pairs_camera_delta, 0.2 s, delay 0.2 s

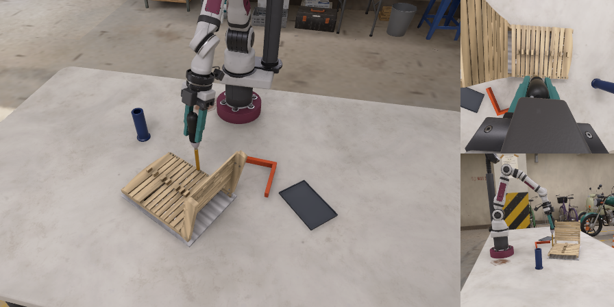R -101 -52 874, -17 83 54, -77 -45 45, 31. Camera 765, -1 -71 -70

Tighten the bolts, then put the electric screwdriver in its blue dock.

position x=+0 y=+6 z=+6 rotation rx=-0.1 ry=+0.0 rz=+0.0 grip=-31
